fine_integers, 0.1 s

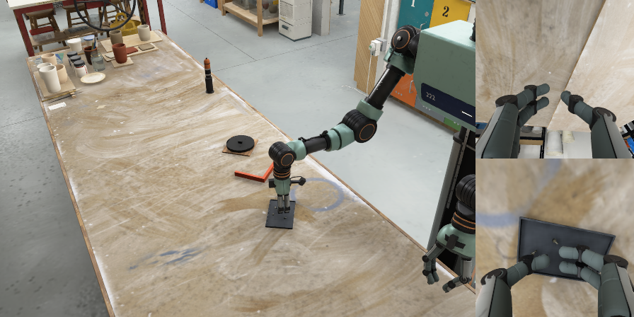R 561 -263 21, 0 0 -100, 39 92 0, 12, tips 0 -15 129, 12 14 131, -12 13 130. L 501 360 226, 36 10 -93, -18 98 4, 17, tips 0 18 146, 12 -16 146, -12 -16 146. Base. Camera 1215 802 1108, -35 -75 -57, -89 46 -6
56076,-26286,2086,6310,30752,-6,1174,0,-1515,12939,1152,1390,13074,-1152,1348,13016,50065,36010,22575,-2442,27569,1008,1701,0,1807,14586,1152,-1596,14615,-1151,-1613,14637,0,0,0

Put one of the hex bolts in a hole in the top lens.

56046,-26226,1925,6320,30730,-4,1203,0,-1536,12953,1151,1389,13016,-1151,1375,13031,50023,36009,22594,-2439,27568,1017,1713,0,1779,14577,1151,-1524,14607,-1151,-1623,14632,9,-23,0
